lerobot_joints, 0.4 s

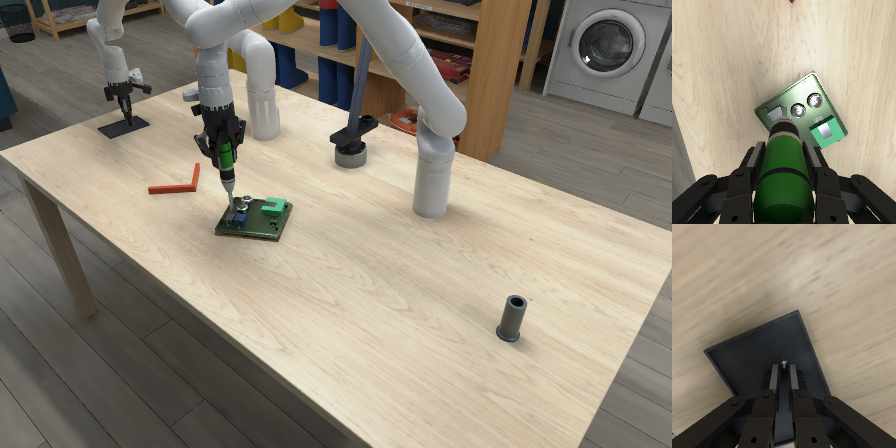R joints -26 53 50 100 -51 52 -109, 326 -731 29, 0 0 -100, 47 88 0, 8. L joints 30 37 -22 78 14 67 38, 449 -30 198, 0 -1 -100, -100 3 0, 39. Camera 1103 897 831, -60 -52 -61, -66 75 0
{"right_j1.pos": -26.3, "right_j2.pos": 53.2, "right_j3.pos": 50.1, "right_j4.pos": 100.4, "right_j5.pos": -50.9, "right_j6.pos": 52.1, "right_j7.pos": -108.7, "right_grip.pos": 9, "left_j1.pos": 29.7, "left_j2.pos": 36.8, "left_j3.pos": -22.5, "left_j4.pos": 78.3, "left_j5.pos": 14.2, "left_j6.pos": 67.0, "left_j7.pos": 38.3, "left_grip.pos": 46}

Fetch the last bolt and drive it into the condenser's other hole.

{"right_j1.pos": -26.3, "right_j2.pos": 53.2, "right_j3.pos": 50.1, "right_j4.pos": 100.5, "right_j5.pos": -51.0, "right_j6.pos": 52.0, "right_j7.pos": -108.6, "right_grip.pos": 0, "left_j1.pos": 29.7, "left_j2.pos": 35.7, "left_j3.pos": -22.8, "left_j4.pos": 75.7, "left_j5.pos": 13.7, "left_j6.pos": 70.8, "left_j7.pos": 38.8, "left_grip.pos": 35}
